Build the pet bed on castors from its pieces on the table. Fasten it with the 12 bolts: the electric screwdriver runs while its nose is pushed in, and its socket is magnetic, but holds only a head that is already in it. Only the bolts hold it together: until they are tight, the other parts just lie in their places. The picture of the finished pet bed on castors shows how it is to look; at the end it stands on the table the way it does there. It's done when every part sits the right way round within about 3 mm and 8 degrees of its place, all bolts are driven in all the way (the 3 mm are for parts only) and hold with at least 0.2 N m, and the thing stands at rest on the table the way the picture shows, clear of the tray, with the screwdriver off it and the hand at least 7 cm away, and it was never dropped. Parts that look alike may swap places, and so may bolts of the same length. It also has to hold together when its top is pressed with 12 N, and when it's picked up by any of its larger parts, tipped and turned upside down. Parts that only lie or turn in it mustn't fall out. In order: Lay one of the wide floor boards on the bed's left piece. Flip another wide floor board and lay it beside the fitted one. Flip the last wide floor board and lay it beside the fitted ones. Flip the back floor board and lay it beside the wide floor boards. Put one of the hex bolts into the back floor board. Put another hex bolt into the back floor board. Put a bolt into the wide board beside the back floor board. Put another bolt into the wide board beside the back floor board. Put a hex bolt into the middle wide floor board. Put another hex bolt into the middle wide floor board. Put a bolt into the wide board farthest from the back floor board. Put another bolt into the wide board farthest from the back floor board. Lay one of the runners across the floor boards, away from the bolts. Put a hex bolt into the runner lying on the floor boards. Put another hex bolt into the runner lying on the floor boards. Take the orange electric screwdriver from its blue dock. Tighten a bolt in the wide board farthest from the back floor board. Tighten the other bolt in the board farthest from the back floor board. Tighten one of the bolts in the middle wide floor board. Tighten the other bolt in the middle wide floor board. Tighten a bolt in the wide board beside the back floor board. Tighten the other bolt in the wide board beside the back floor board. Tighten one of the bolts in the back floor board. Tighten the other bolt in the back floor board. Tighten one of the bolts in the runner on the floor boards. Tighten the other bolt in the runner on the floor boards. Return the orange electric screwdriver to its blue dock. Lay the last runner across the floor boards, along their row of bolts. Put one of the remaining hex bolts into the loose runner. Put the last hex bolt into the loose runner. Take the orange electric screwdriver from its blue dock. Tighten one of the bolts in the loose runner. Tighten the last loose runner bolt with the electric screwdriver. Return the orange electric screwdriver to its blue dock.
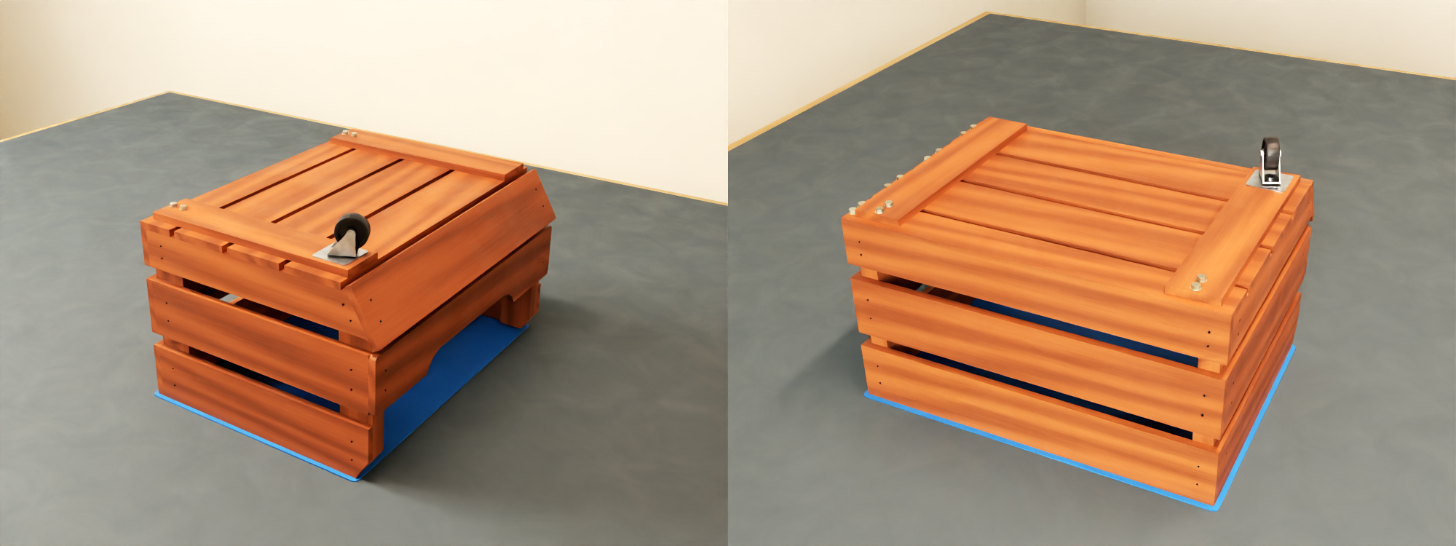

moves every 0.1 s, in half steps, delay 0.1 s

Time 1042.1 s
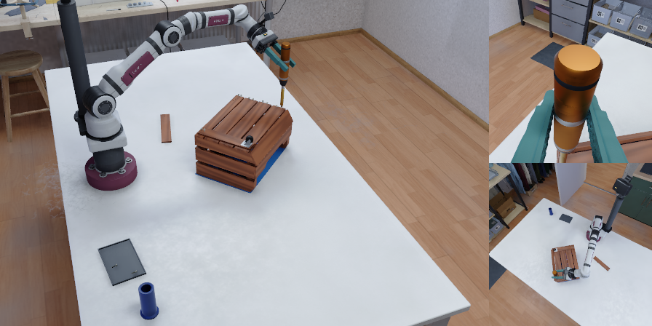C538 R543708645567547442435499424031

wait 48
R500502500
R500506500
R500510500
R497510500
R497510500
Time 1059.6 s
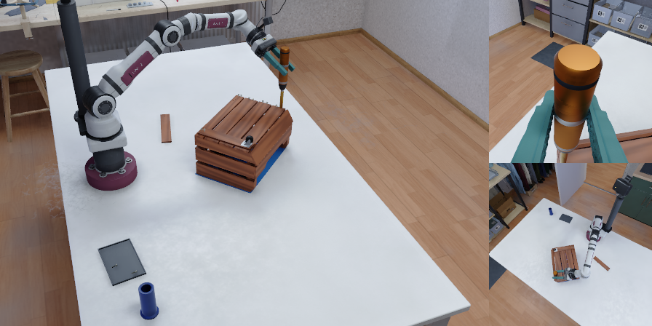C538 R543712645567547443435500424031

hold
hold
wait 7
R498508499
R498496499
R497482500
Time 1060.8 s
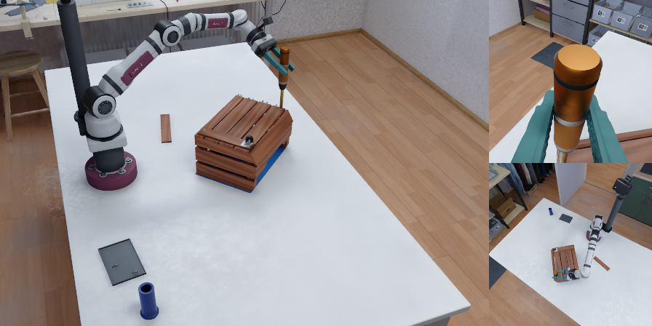C538 R543712645567547443435500424031

R493476502
R488470506
R483482509
R481492508
hold
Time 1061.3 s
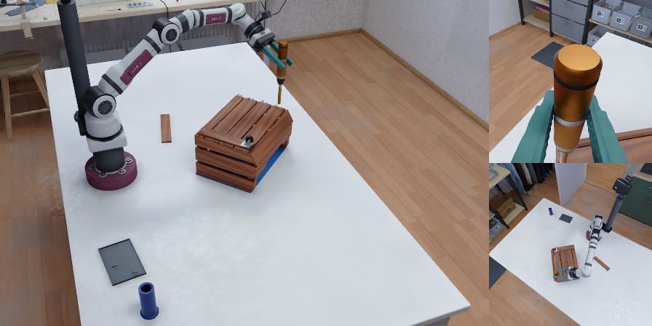C538 R541707646567548443435499424031

R496498502
hold
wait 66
R500500500
R499504502
R499506502
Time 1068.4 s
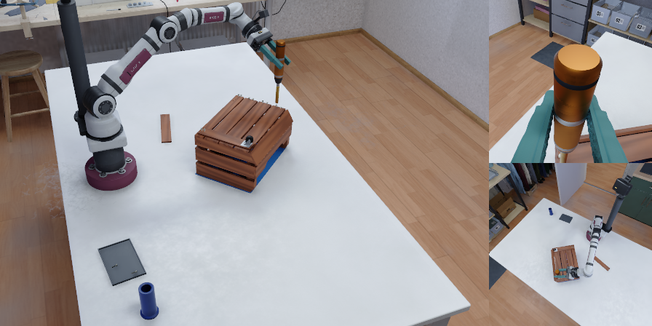C538 R539706647567547442435499424031

R499504502
R500504500
hold
hold
hold
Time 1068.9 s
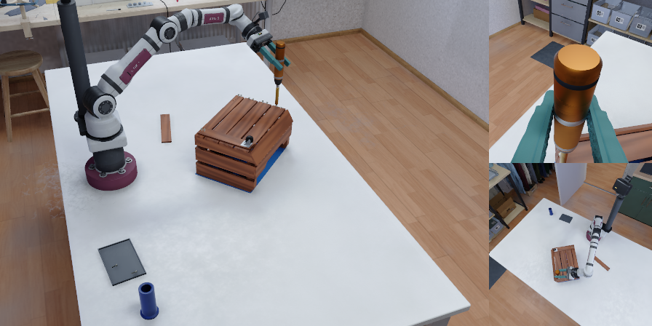C538 R539708647567547442435499424031

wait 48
R500502500
R500508500
R500512500
R502510501
R502512501
hold
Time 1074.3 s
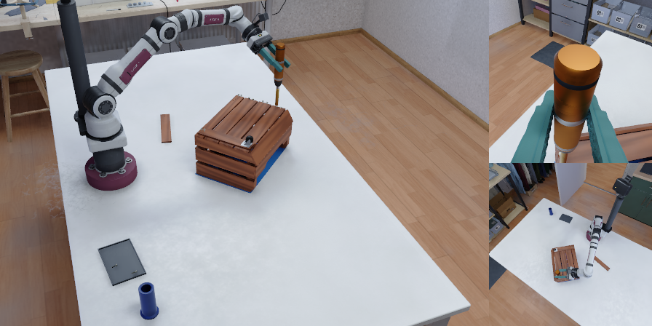C538 R539709647567547442435499424031

hold
R500508500
hold
hold
R502508501
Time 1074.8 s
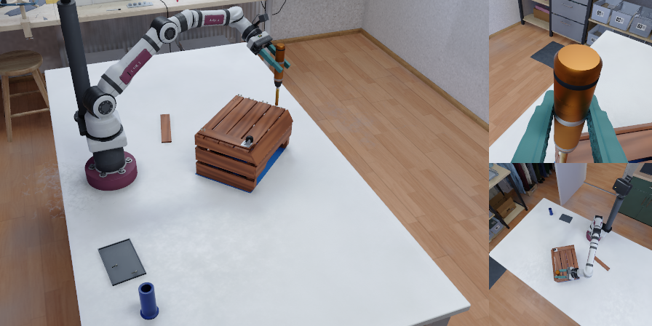C538 R539710647567547442435499424031

R502510501
hold
R500510500501500498500
hold
hold
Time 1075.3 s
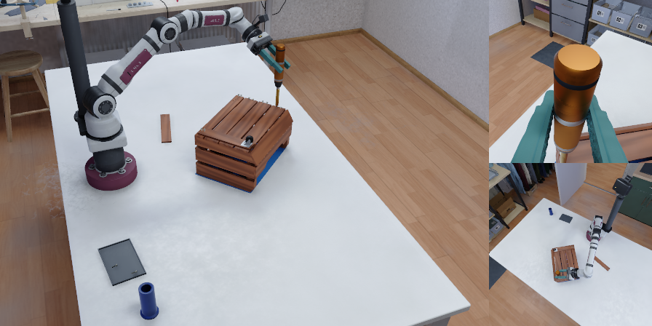C538 R539710647567547442435500424031

R501508498
hold
R500510500
hold
hold
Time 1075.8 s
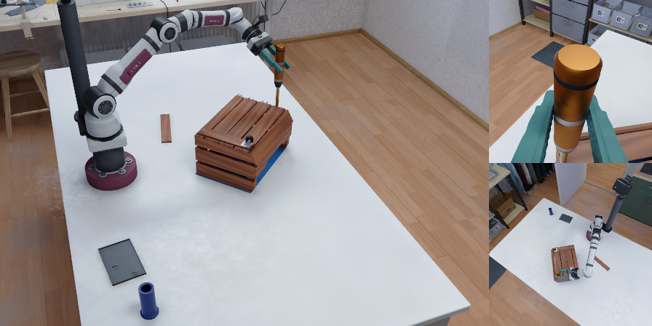C538 R539710647567547443435500424031

R501508498
R501510498
hold
hold
hold
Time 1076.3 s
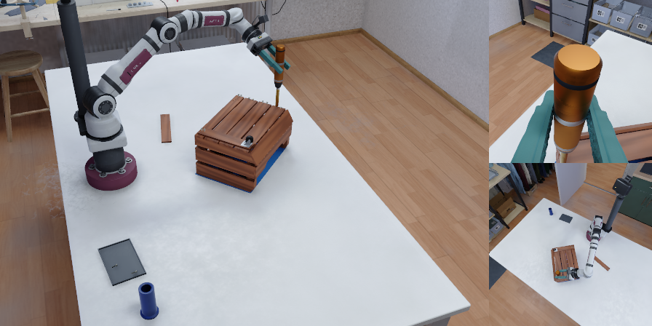C538 R539711647567547443435500424031

hold
R500510500
hold
hold
R501510498
